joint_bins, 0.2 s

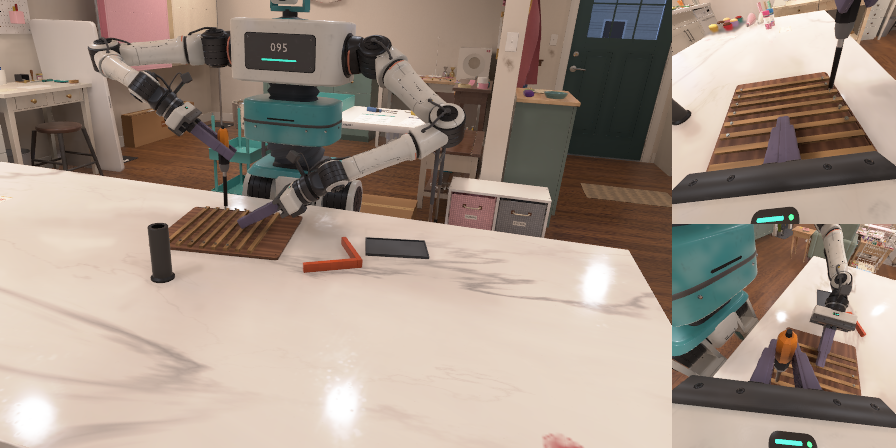R joints 78 65 -94 123 -54 53 -70, 296 -77 175, -26 74 -62, 94 33 0, 27. L joints 50 50 -89 105 -71 21 -62, 398 12 31, 13 -84 -53, -99 -15 0, 0. Torso joints 356. Base. Camera 1454 561 495, -89 -26 -37, -30 95 4

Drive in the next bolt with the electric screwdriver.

127 128 128 128 128 128 127 0 128 128 128 128 128 128 128 0 128 128 128 128
